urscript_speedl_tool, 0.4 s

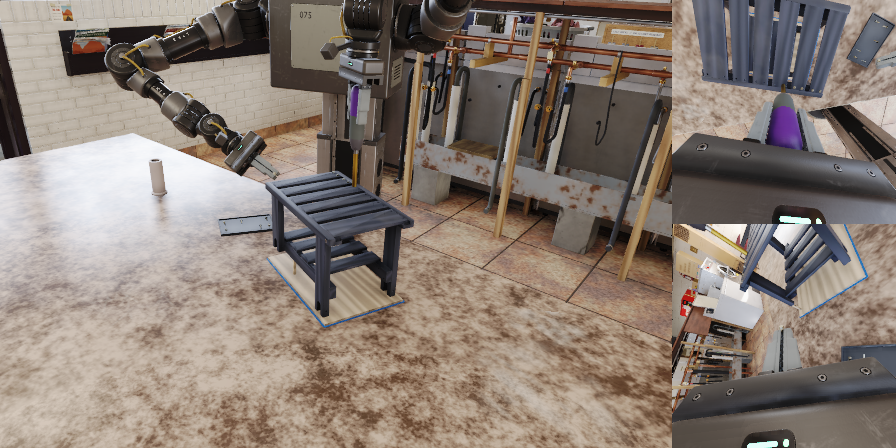R -149 466 1236, 80 39 -46, -59 66 -46, 2. L 52 265 1058, -3 100 -2, -42 0 91, 33. Base. Camera 624, 1 44 90, 100 -3 0

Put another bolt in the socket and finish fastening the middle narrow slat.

speedl(in_tool([0.035, -0.061, 0.044, 0.24, 0.42, -1.24]), a=5) # right
rq_move(255) # right
speedl(in_tool([0.000, 0.000, 0.000, 0.00, 0.00, 0.00]), a=5) # left
rq_move(255) # left
set_base([0.000, 0.000, 0.000])
